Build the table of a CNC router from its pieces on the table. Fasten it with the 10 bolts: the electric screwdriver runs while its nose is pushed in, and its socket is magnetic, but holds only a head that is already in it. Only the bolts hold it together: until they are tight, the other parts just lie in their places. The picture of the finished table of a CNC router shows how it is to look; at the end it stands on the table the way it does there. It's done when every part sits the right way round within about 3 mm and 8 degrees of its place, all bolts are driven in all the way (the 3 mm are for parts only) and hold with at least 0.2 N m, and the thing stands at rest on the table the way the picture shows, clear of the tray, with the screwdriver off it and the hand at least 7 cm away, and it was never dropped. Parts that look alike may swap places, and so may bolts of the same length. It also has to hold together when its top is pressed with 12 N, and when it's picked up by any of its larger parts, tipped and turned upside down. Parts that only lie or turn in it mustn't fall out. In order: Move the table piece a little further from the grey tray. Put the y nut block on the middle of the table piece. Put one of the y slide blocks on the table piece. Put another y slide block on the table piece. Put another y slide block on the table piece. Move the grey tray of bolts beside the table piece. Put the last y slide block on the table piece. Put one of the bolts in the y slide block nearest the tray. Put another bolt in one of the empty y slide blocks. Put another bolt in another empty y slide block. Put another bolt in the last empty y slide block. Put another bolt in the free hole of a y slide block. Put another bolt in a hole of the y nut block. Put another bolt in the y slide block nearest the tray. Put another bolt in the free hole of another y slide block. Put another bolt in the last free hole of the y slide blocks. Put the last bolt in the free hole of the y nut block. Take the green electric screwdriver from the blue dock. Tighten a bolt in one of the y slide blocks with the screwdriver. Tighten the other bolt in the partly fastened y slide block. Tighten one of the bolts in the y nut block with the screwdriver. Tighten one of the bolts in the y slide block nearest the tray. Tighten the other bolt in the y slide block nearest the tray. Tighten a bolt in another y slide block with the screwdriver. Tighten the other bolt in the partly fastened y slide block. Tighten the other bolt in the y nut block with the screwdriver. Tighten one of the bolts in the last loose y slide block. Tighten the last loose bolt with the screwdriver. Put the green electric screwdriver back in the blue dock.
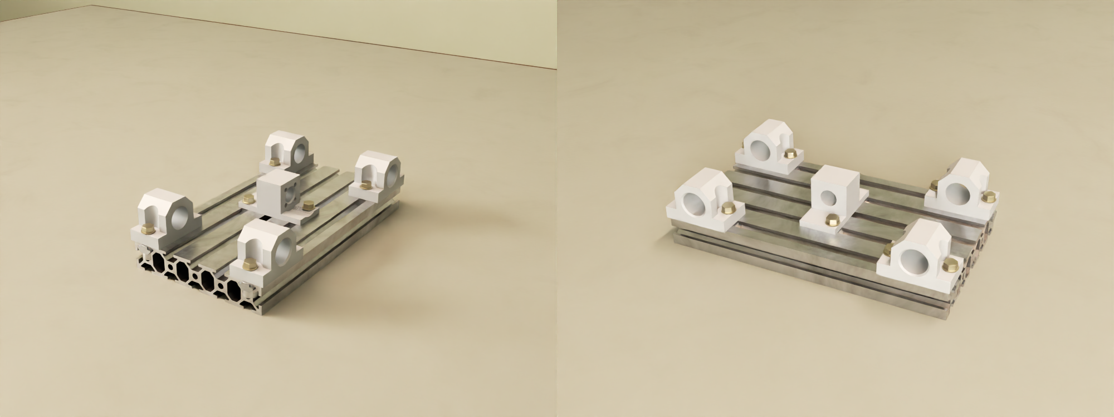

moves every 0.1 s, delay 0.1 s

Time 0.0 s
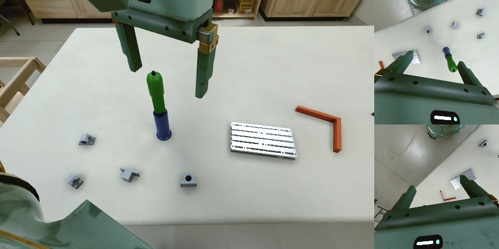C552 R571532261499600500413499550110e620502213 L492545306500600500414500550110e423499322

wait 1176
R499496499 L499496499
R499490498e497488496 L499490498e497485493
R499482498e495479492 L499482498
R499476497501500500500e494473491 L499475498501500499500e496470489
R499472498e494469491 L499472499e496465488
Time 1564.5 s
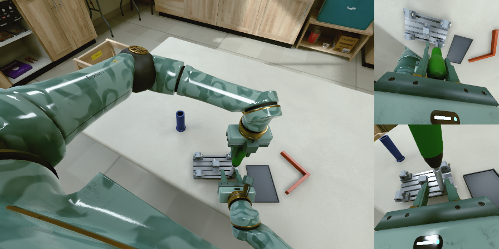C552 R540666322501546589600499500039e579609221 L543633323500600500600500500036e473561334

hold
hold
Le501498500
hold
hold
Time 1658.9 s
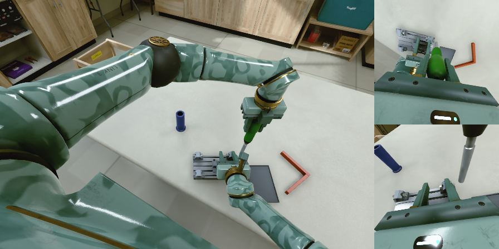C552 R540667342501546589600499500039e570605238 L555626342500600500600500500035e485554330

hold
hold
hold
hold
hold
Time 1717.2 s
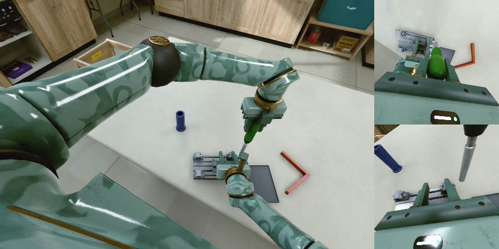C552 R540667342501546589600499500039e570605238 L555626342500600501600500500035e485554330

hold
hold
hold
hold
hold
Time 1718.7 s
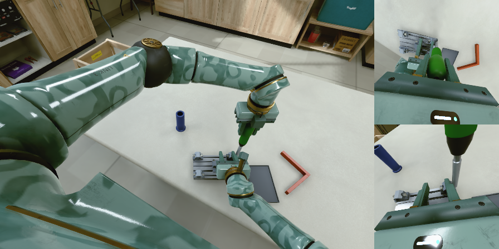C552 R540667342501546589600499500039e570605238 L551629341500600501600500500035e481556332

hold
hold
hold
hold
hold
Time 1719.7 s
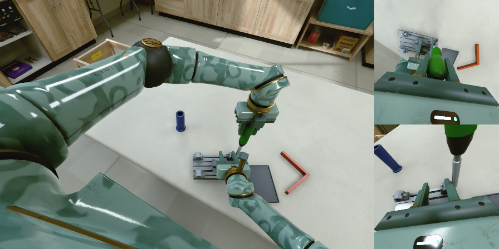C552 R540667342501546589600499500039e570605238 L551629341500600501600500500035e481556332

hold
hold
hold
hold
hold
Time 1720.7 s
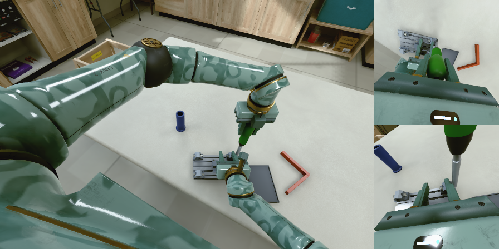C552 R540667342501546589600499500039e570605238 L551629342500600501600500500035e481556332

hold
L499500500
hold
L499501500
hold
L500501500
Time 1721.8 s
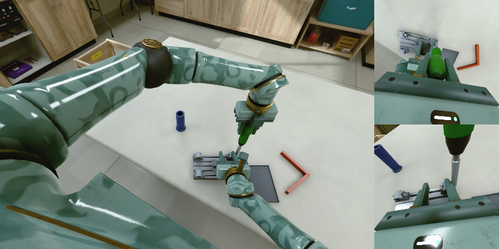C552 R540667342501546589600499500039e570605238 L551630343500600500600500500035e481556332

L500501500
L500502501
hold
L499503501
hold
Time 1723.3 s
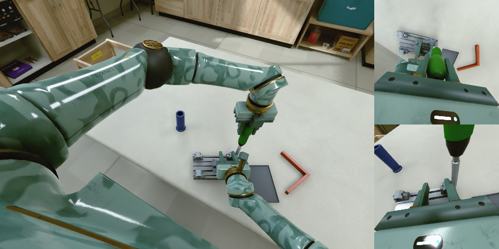C552 R540667342501546589600499500039e570605238 L551630343500600501600500500035e481556331

hold
hold
hold
hold
hold
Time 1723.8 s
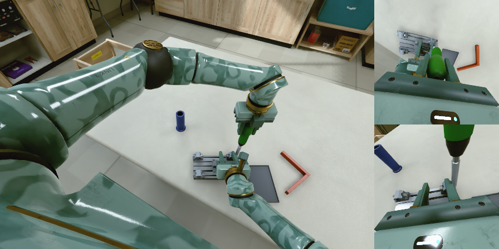C552 R540667342501546589600499500039e570605238 L551630343500600501600500500035e481556331

hold
hold
hold
hold
L500501500
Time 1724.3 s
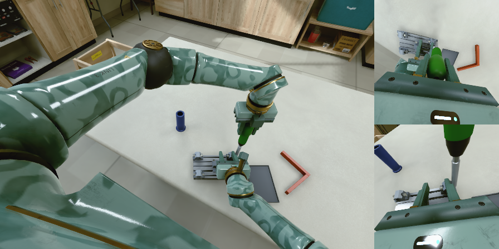C552 R540667342501546589600499500039e570605238 L551630343500600501600500500035e481556331

L500503500
L500504500
L499504500
hold
hold
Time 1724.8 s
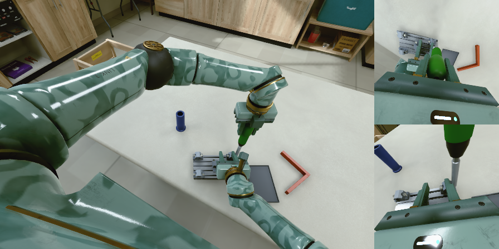C552 R540667342501546589600499500039e570605238 L551631343500600501600500500035e481557331

hold
hold
hold
hold
hold
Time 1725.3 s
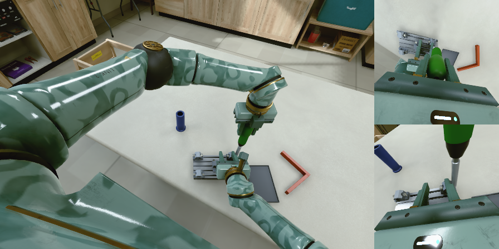C552 R540667342501546589600499500039e570605238 L551631343500600501600500500035e481557331

hold
hold
hold
hold
hold
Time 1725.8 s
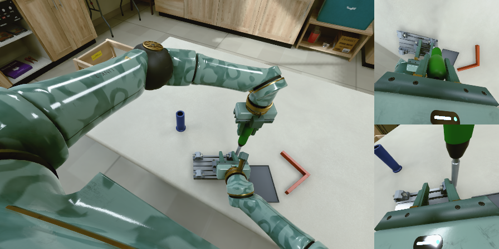C552 R540667342501546589600499500039e570605238 L551631343500600501600500500035e481557331

hold
hold
hold
L500503500
hold
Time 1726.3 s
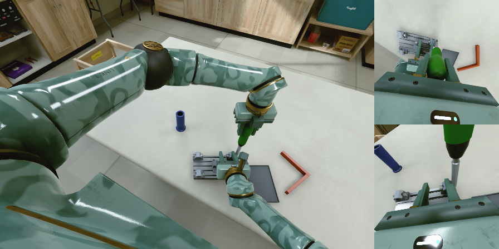C552 R540667342501546589600499500039e570605238 L551631343500600501600500500035e481557331

hold
L499503500
hold
hold
L500504501
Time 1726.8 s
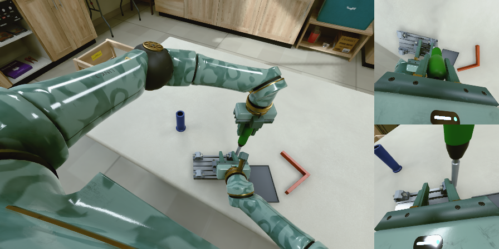C552 R540667342501546589600499500039e570605238 L551632343500600501600500500035e481557331

hold
hold
hold
hold
hold
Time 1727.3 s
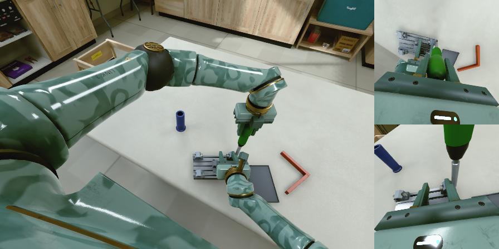C552 R540667342501546589600499500039e570605238 L551632343500600501600500500035e481557331

L499503500
hold
hold
L500504500
hold
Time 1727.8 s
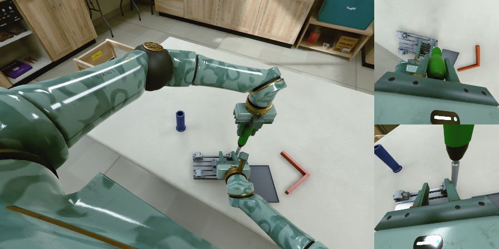C552 R540667342501546589600499500039e570605238 L551632343500600501600500500035e481557331

hold
hold
hold
hold
L499503501
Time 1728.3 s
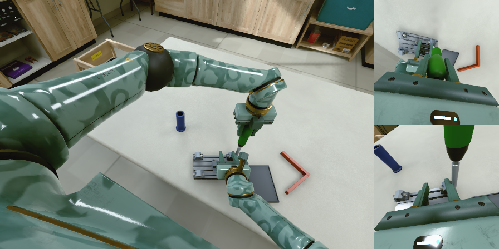C552 R540667342501546589600499500039e570605238 L551632343500600501600500500035e481558331

hold
L499504500
hold
L500503500
hold
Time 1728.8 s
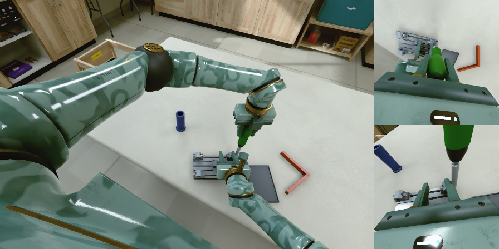C552 R540667342501546589600499500039e570605238 L551633343500600501600500500035e481558331

hold
hold
L499504501
hold
hold
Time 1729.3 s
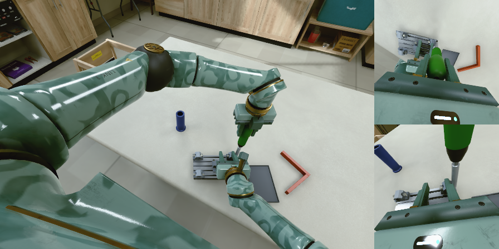C552 R540667342501546589600499500039e570605238 L551633343500600501600500500035e481558331

hold
L500503500
hold
hold
hold
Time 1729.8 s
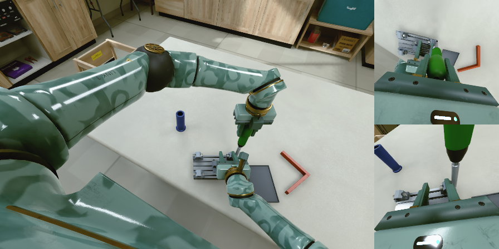C552 R540667342501546589600499500039e570605238 L551633343500600501600500500035e482558331

hold
hold
hold
Le503494500
hold
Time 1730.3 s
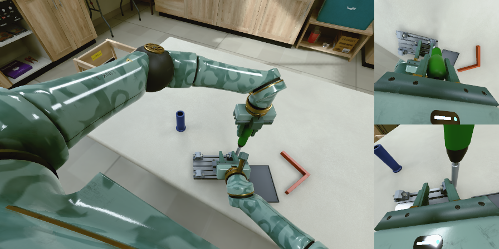C552 R540667342501546589600499500039e570605238 L551633343500600501600500500035e482557331

hold
hold
hold
hold
hold
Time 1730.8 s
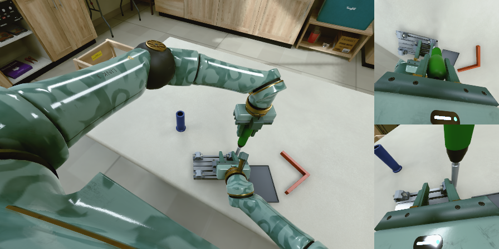C552 R540667342501546589600499500039e570605238 L551633343500600501600500500035e482556331

hold
hold
hold
hold
hold
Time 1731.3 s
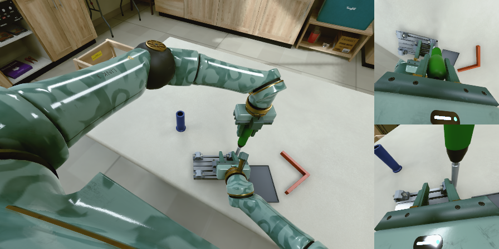C552 R540667342501546589600499500039e570605238 L551633343500600501600500500035e482556331

hold
hold
hold
hold
hold
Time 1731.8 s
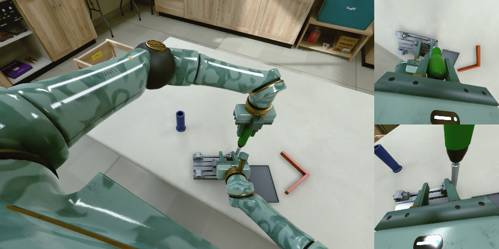C552 R540667342501546589600499500039e570605238 L551633343500600501600500500035e482556331

hold
hold
hold
hold
hold
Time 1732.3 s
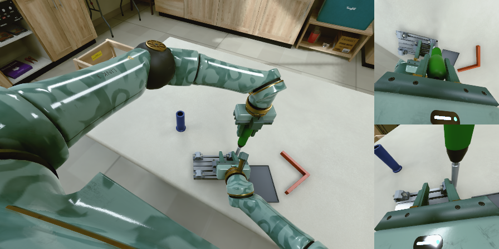C552 R540667342501546589600499500039e570605238 L551633343500600501600500500035e482556331

hold
hold
hold
hold
hold
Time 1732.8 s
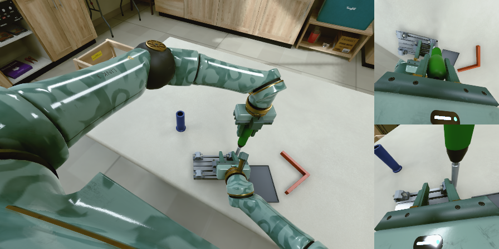C552 R540667342501546589600499500039e570605238 L551633343500600501600500500035e482556331

hold
hold
hold
hold
hold
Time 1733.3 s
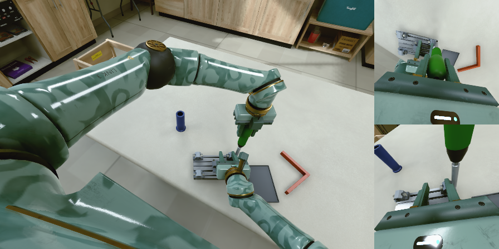C552 R540667342501546589600499500039e570605238 L551633343500600501600500500035e482556331

hold
hold
hold
hold
hold
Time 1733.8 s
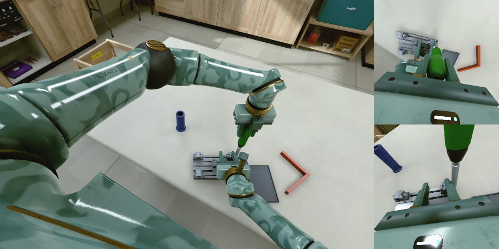C552 R540667342501546589600499500039e570605238 L551633343500600501600500500035e482556331

hold
hold
L499501500
L499494501
L499486501
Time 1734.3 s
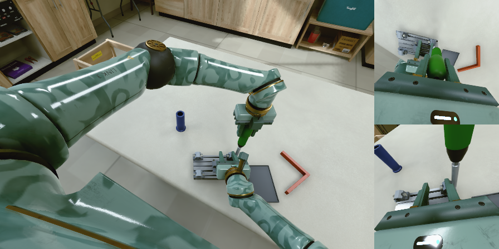C552 R540667342501546589600499500039e570605238 L551633343500600501600500500035e482556331

L499479501
L499476501
L500475500
L500475499
L497476498
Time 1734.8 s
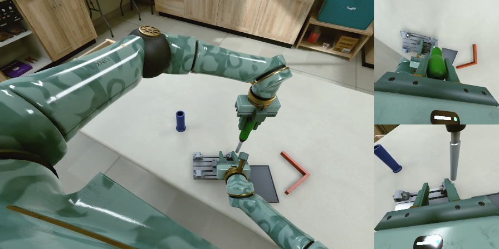C552 R540667342501546589600499500039e570605238 L551621343500600501600500500035e480548334

L492479497
L480489493
L473501491
L479516494
L490525497
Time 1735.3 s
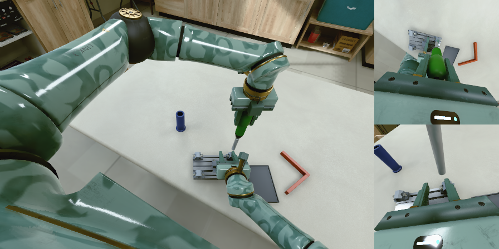C552 R540667342501546589600499500039e570605238 L543616341500600502600500500035e472545337

L498523499499500501500
L501517499
hold
L500501499
hold
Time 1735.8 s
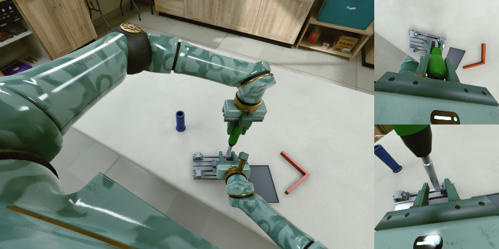C552 R540667342501546589600499500039e570605238 L541626340499600500600501500035e471551336

hold
hold
hold
hold
hold
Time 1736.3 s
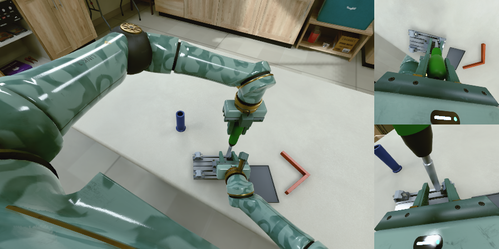C552 R540667342501546589600499500039e570605238 L541626340499600500600501500035e471551336

hold
hold
hold
hold
hold
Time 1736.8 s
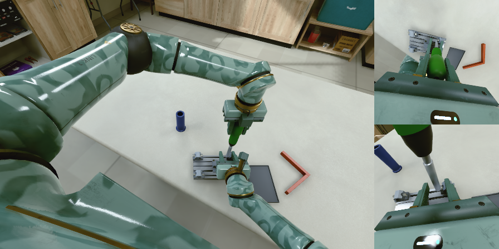C552 R540667342501546589600499500039e570605238 L541626340499600500600501500035e471551336

hold
hold
hold
hold
hold
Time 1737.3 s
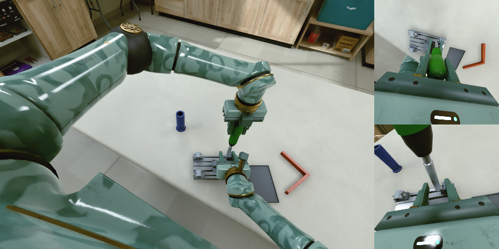C552 R540667342501546589600499500039e570605238 L541626340499600500600501500035e471551336

hold
hold
hold
hold
hold
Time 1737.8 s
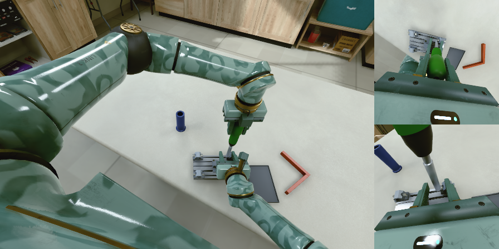C552 R540667342501546589600499500039e570605238 L541626340499600500600501500035e471551336

hold
hold
hold
hold
hold
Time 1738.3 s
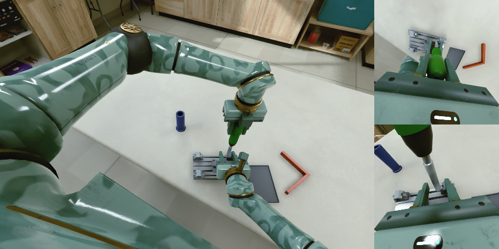C552 R540667342501546589600499500039e570605238 L541626340499600500600501500035e471551336

hold
hold
hold
hold
hold
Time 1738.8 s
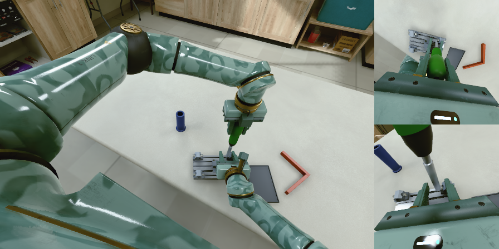C552 R540667342501546589600499500039e570605238 L541626340499600500600501500035e471551336

hold
hold
hold
hold
hold
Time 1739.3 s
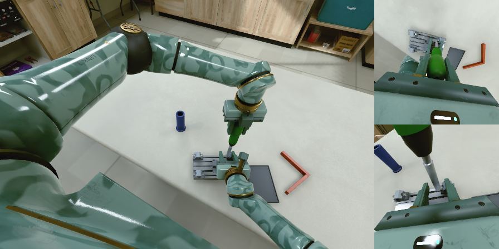C552 R540667342501546589600499500039e570605238 L541626340499600500600501500035e471551336

hold
hold
hold
hold
hold
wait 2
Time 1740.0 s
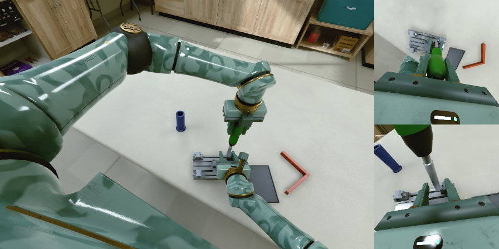C552 R540667342501546589600499500039e570605238 L541626340499600500600501500035e471551336

hold
hold
hold
hold
hold
hold
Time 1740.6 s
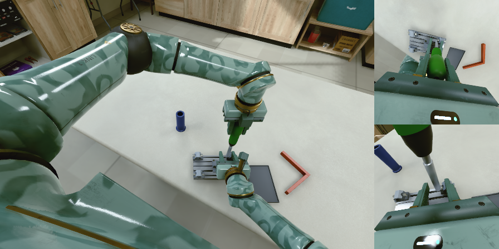C552 R540667342501546589600499500039e570605238 L541626340499600500600501500035e471551336

hold
hold
hold
hold
hold
